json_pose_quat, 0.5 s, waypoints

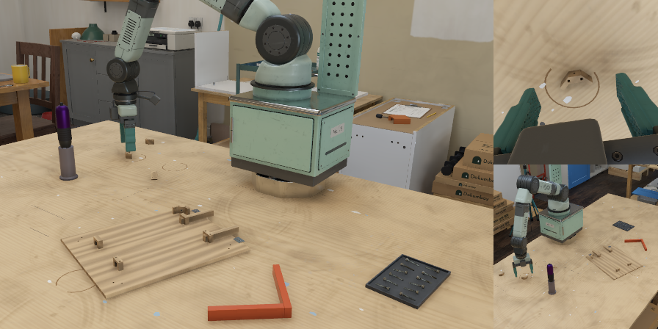R 101 -504 46, 0 0 -100, -55 -83 0, 87. Camera 1094 614 485, -78 -53 -33, -57 82 2
{"arm": {"position": [0.101, -0.504, 0.046], "rotation": [0.000, 0.957, -0.289, -0.002], "gripper": 0.087}}

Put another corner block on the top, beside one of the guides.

{"arm": {"position": [0.100, -0.504, 0.017], "rotation": [0.001, 0.957, -0.291, 0.000], "gripper": 0.066}}
